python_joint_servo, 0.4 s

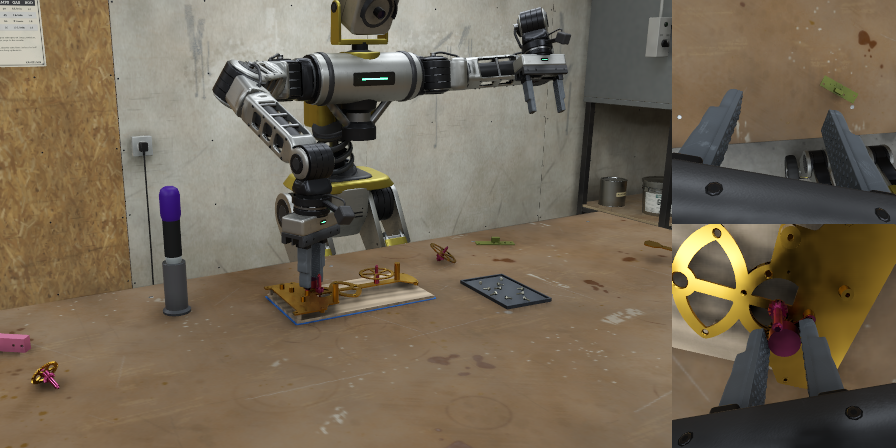R joints 94 43 -124 58 -70 66 -17, 538 -392 44, -2 -1 -100, 45 -89 0, 25. L joints 95 77 -67 125 -87 92 34, 397 289 300, 41 -11 -91, -26 -97 0, 62. Torso joints 368. Base. Camera 1587 -911 450, -85 46 -25, 48 88 -1
right.servo_j([1.641, 0.756, -2.172, 1.017, -1.224, 1.160, -0.302])
right.gripper.move(0.025)
left.servo_j([1.661, 1.343, -1.170, 2.183, -1.513, 1.598, 0.589])
left.gripper.move(0.062)
torso.move(0.368)
base.move(0.000, 0.000, 0.000)

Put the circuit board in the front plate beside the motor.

right.servo_j([1.650, 0.766, -2.169, 1.031, -1.224, 1.161, -0.299])
right.gripper.move(0.037)
